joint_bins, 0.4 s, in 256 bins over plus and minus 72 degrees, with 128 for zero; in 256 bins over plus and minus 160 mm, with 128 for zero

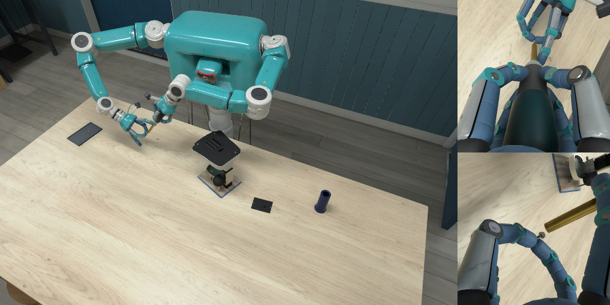R joints 59 78 -90 108 -26 35 157, 377 -226 122, 0 82 -57, 98 12 17, 0, tips 0 -5 111, 76 0 121, 0 5 111, -76 0 122. L joints 83 19 -67 97 -98 61 -18, 375 -140 248, 0 -57 -82, -35 -77 53, 23, tips 0 17 123, 16 0 123, 0 -19 122, -18 0 122. Torso joints 461. Base. Camera 1212 430 1079, -64 -21 -74, -29 96 -1

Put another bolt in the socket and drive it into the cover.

128 128 128 128 128 128 128 0 128 128 128 128 128 128 128 128 128 128 128 128 128 127 128 126 128 128 128 15 128 128 128 128 128 128 128 128 128 128 128 128 128 128 128 128
